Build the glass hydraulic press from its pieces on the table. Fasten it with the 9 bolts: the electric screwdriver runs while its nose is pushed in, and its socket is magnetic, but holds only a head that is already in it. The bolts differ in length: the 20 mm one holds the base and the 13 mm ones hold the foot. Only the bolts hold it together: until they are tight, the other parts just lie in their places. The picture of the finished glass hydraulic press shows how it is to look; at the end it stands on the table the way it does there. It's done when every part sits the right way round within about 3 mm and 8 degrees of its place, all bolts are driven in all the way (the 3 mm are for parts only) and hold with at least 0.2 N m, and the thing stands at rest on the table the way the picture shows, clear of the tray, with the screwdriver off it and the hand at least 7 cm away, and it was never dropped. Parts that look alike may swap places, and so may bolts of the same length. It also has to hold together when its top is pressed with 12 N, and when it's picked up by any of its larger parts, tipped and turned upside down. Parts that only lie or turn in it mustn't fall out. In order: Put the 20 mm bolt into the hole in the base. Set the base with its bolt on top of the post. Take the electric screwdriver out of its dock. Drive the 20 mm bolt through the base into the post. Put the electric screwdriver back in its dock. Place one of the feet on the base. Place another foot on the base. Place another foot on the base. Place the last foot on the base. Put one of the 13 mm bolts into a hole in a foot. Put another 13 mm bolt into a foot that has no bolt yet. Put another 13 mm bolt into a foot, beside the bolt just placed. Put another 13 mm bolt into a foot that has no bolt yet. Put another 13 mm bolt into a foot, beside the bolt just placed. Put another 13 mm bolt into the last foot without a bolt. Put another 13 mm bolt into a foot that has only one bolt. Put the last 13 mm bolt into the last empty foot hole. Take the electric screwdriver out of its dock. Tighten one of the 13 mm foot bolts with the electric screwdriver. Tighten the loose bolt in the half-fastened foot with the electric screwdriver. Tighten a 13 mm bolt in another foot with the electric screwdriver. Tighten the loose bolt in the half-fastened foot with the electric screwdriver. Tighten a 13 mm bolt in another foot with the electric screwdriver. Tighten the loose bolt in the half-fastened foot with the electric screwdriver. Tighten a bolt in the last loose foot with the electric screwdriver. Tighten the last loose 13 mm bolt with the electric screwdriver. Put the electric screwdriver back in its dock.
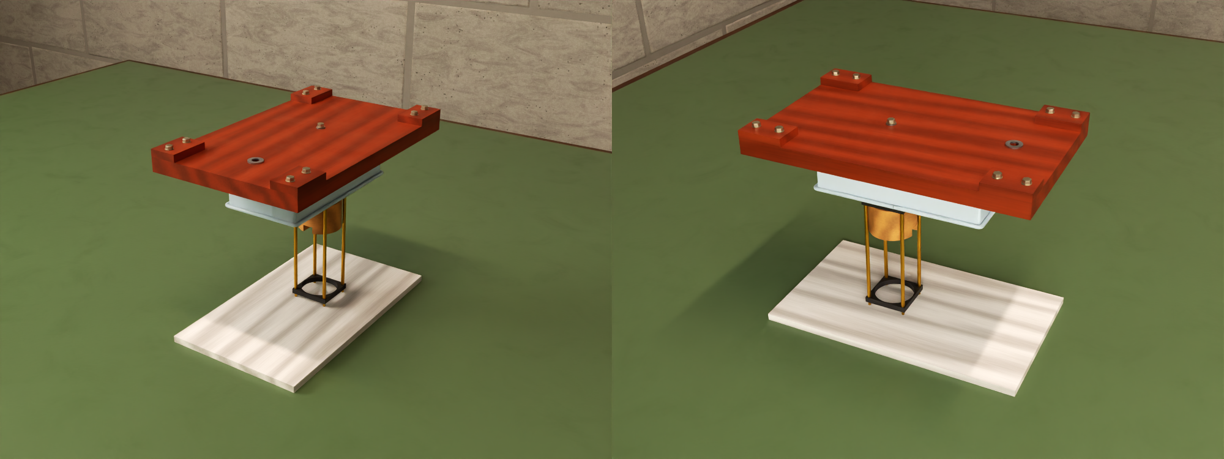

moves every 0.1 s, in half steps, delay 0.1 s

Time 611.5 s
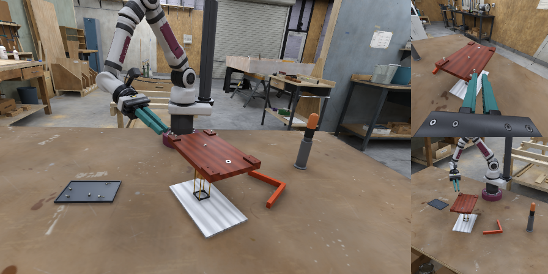C523 R473555383573543447440502420010

R428550476535524540500
R428552478537524539500
R430550477536522535500
R435546478535520533500
R440544481534520529500
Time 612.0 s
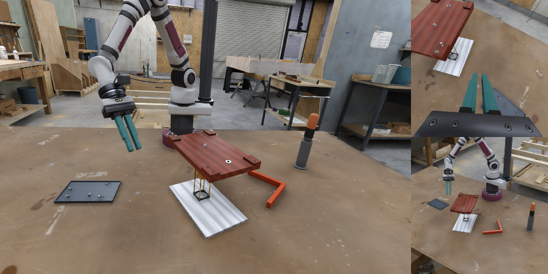C523 R455567377543578455425503434010

R445542483532520528500
R447544485531518526500
R445546485533516526500
R444552488537518524500
R444558488539518526500
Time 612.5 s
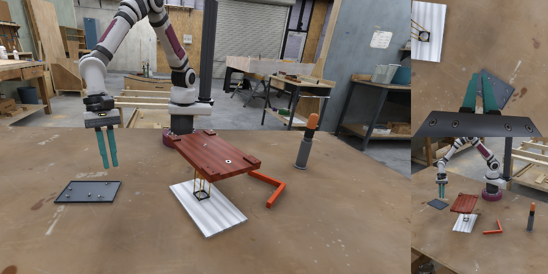C523 R440579372517596476415502447010

R444564488537518524500
R451564490532516522500
R465556494523512514500
R479544498515506508500
R490528501
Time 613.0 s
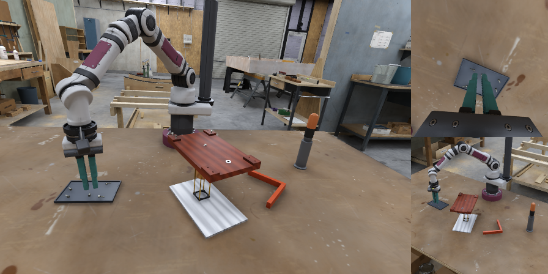C523 R428594370499600505408501461010

R498516501501500504500
R500506500
R500502500
hold
hold
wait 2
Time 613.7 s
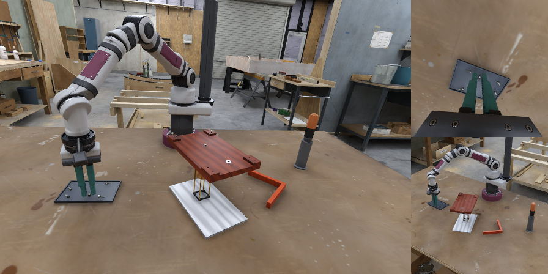C523 R426598370496600508408500461010

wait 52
R500502500
R500506500
R498508501500502500500
R498510501
R498510501500502500500
R500510500500502500500
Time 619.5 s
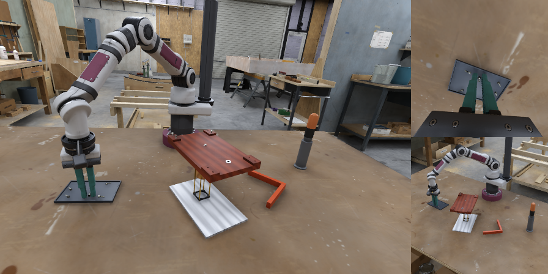C523 R426600370497600508407500462010

R498508501500502500500
R498508501500502500500
R498508501500502500500
R500500500500500500500
hold
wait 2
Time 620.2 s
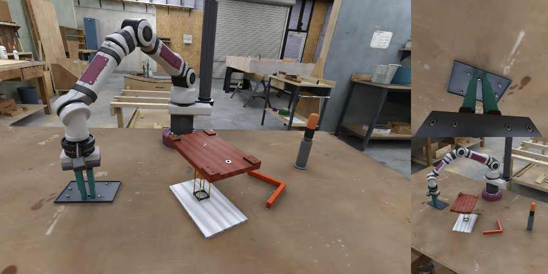C523 R426601370497600508407500464010

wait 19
R500496500
R500492500
R500488500
R500488500
hold
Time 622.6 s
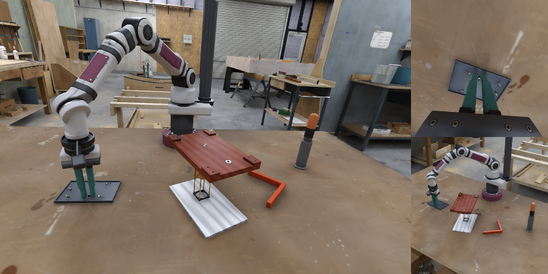C523 R426599370497600508407500464010

hold
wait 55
R500502500
R500504500
R500506500
R500508500
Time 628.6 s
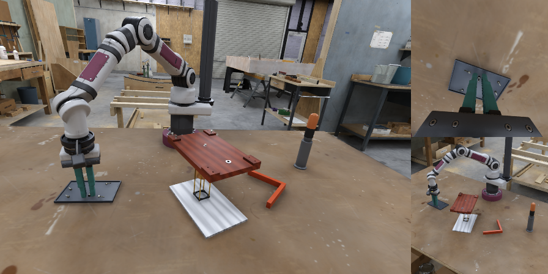C523 R426599370497600508407500464010

R498508501
R499508502
R499508502
R501508502
R500500500
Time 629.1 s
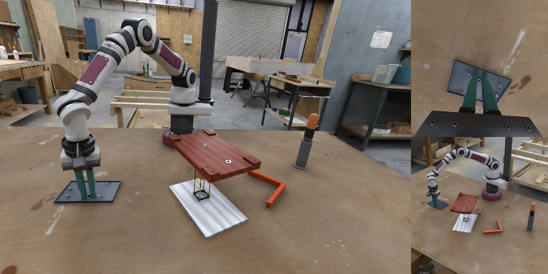C523 R426601370497600508407500464010

hold
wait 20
R500500500500502500490
hold
R500500500500500500500
hold
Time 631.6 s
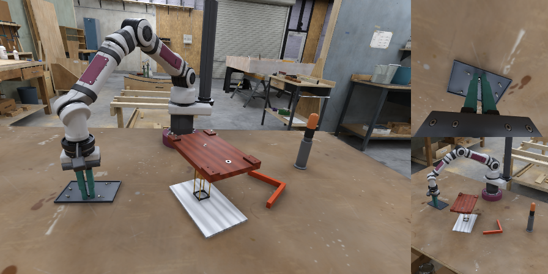C523 R426601370497600508407500464006

hold
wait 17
R500494500
R502488499
R506474494495498497500
R517458487490494495500
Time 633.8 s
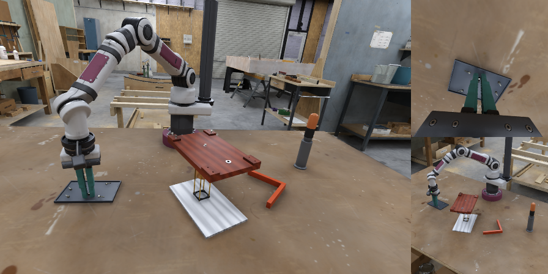C523 R426599370497600508407500464006

R537442476483490491500
R557432466473488487500
R571428459465484481500
R582430454462480478500
R588432452461478474500
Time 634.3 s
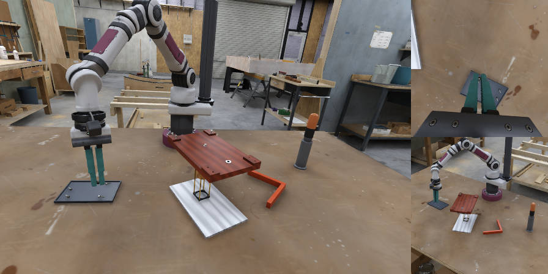C523 R439583362507599485411500454006

R592432451460478470500
R592432453459478469500
R595434454458478467500
R599438453458476465500
R600440451460476464500
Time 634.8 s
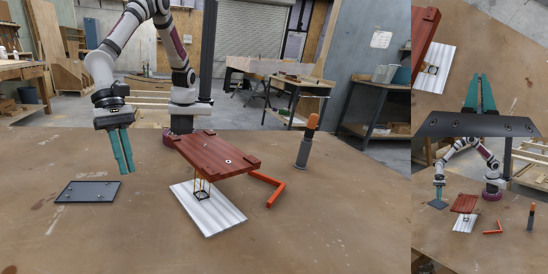C523 R463566350536582457422501437006

R600442451461476462500
R600444451460476458500
R599448453462476457500
R596456458464478457500
R586472466469480461500
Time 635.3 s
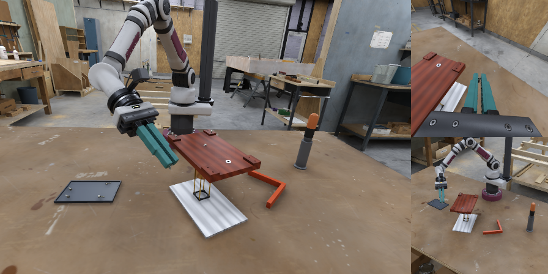C523 R489552338569548446438502422006

R569486473476484468500
R545496484485490477500
R522502491492494488500
R508504498
R502502499
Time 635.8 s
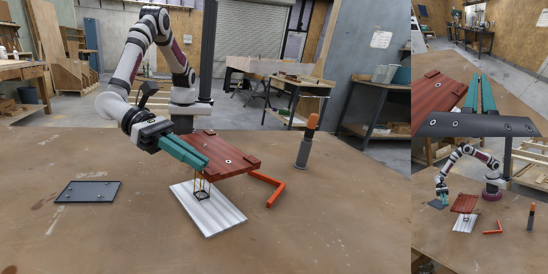C523 R502549333583524449447501415006

hold
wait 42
R504500507
R509502516
R516504526
R521506533
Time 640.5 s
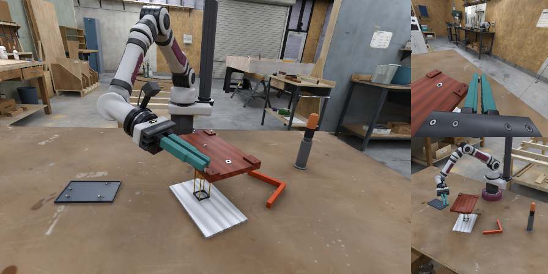C523 R503550335582524449447501415006

R519510530
R515510523
R511510515
R507508510
hold
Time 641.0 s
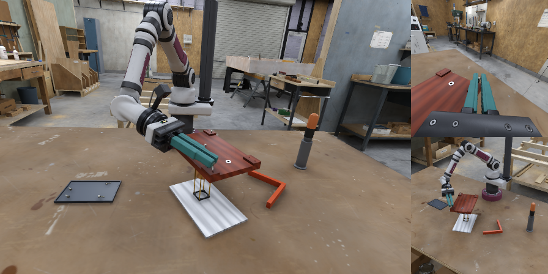C523 R507552341582524449447501415006

hold
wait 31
R498502501
R498504501
hold
hold
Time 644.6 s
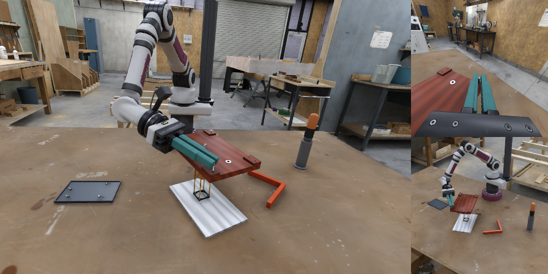C523 R507553342583524449447502415006

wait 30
R500502500
hold
R500502500
R500502500
R500502500
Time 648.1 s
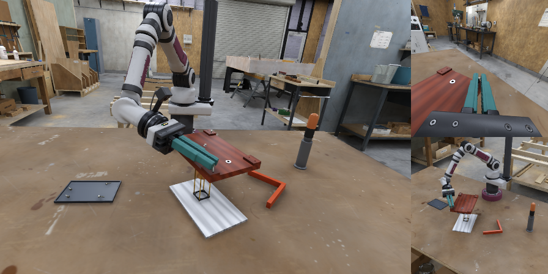C523 R507553342583524449447502415006

R500502500
R500502500
R500502500
hold
R500502500
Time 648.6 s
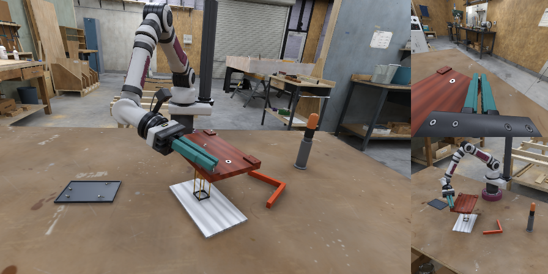C523 R507554342583524449447502415006

hold
R500502500
R500502500
hold
R500502500
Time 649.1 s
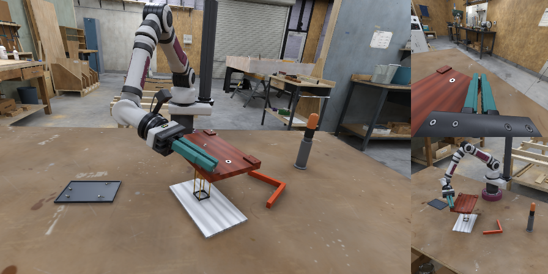C523 R507554342583524449447502415006

hold
hold
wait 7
R500500500500500500515
R500500500500500500504
hold
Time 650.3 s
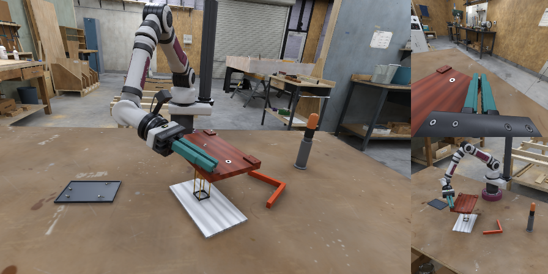C523 R507555342583524449447502415010

hold
hold
hold
hold
hold
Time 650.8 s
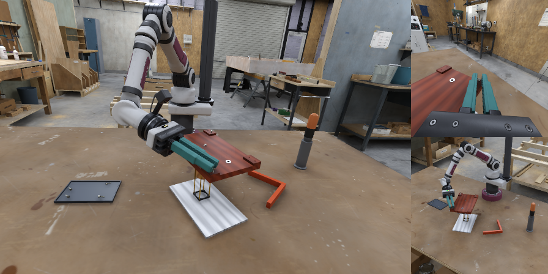C523 R507555342583524449447502415010

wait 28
R500496500
R494490500501500502500
R482482501504502505500
R461482502508502512500
R434492503513502521500
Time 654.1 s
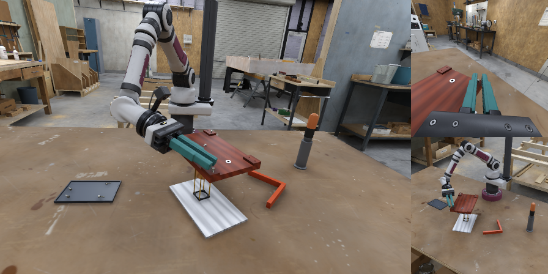C523 R506552342582526449447502415010

R412506506519504528500
R398520508523506533500
R390530509526506536500
R388536511526504538500
R388540517526504538500
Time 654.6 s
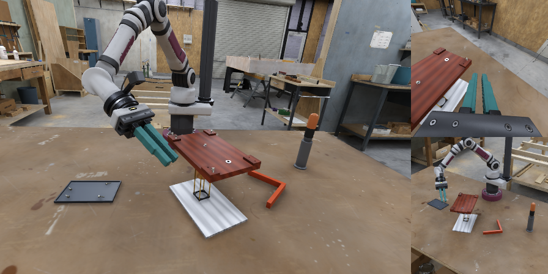C523 R483555344571553453444502417010

R390546523526506536500
R391548527526506536500
R397546531526506536500
R398546537526506536500
R400550543528504536500
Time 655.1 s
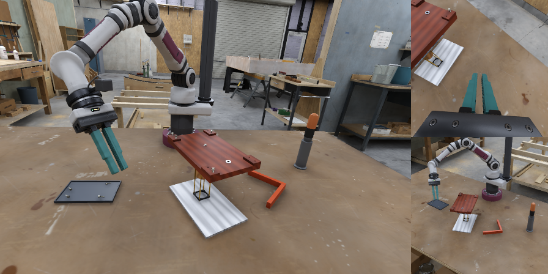C523 R455566350547581466440502420010

R403552546528504536500
R405552552528504536500
R408552555528504536500
R411556557528504536500
R414560555527504534500
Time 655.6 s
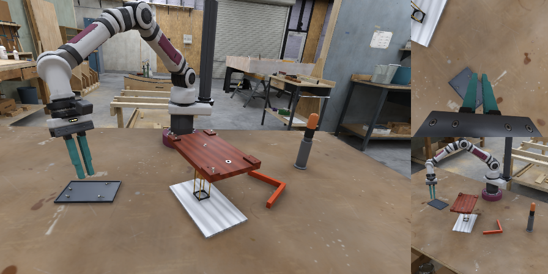C523 R430579362519597486436501423010

R423562555524504530500
R439560546520504525500
R460556533514502519500
R477546522510500512500
R491530511
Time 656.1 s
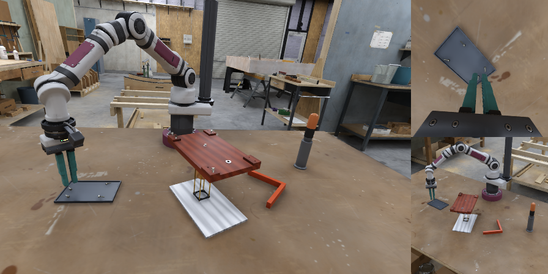C523 R412594374496600503433500425010

R499514502
R500506500501500502500
hold
hold
hold
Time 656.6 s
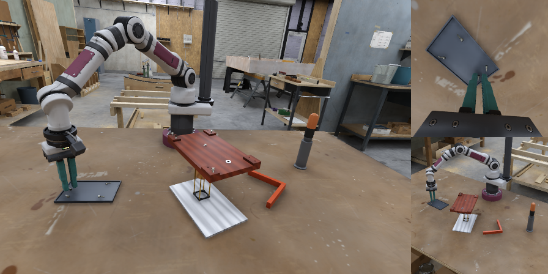C523 R410598376493600506433500425010

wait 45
R500502500
R500506500500502500500
R500510500
R501512502
R501512502500502500500
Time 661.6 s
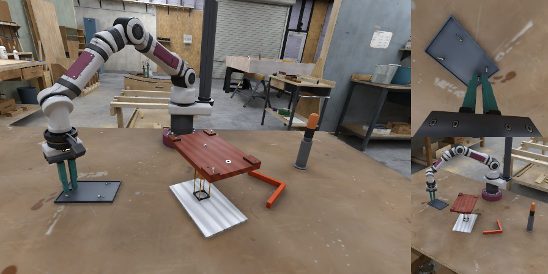C523 R410600376494600506433500426010

R500510500
R498510501
R500500500
hold
hold
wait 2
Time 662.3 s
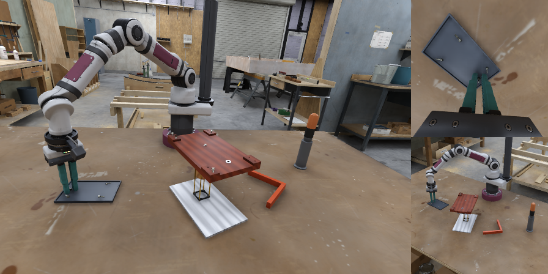C523 R410601376494600506432500427010

hold
hold
hold
hold
hold
hold
hold
hold
hold
hold
hold
hold
hold
hold
hold
hold
R500500500500500500490
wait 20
R500496500
R501490498
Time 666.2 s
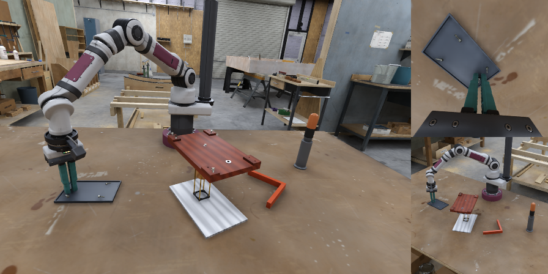C523 R410601376494600506432500427006

R507474496497500497500
R519458492494500494500
R539446484490498486500
R559438474483496480500
R573438465479496473500
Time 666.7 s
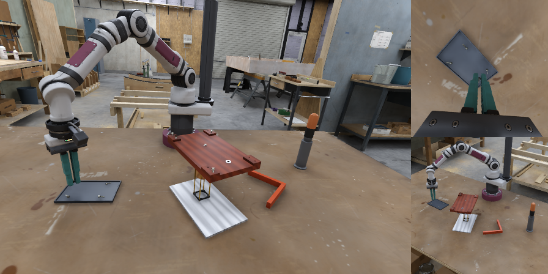C523 R416591373500600500433500426006

R582440460476496468500
R587440457472494464500
R590440454472494464500
R595442454472494464500
R597442454472494463500
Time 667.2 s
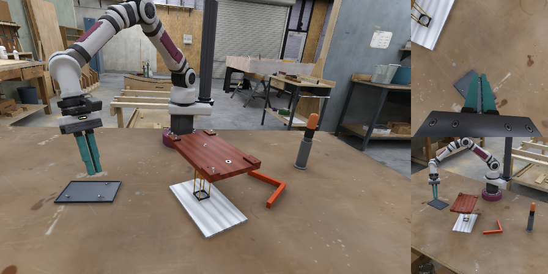C523 R438576362527594479436501423006

R597442456471494461500
R595442456471494461500
R599444453471494461500
R601446453471494461500
R601448455471494461500
